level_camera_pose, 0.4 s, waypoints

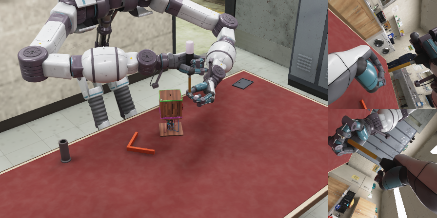R 165 754 1595, 89 2 -45, 45 0 89, 0, tips 47 76 128, 30 49 83, 8 48 82. L 93 921 1631, -86 0 -51, -50 -17 85, 0, tips 24 -50 133, 28 -65 135, 9 -54 86. Base. Camera 1180, -1 51 86, 100 2 0
R541689649589502455545500589000t500500500i500500500m500500500 L523730658414500449450483585000t500500500i500500500m500500500 B500500500

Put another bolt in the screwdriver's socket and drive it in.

R541688649590503456544500590000t499504498i500506490m500508490 L523730658413500450451484585000t501497498i501503498m500500499
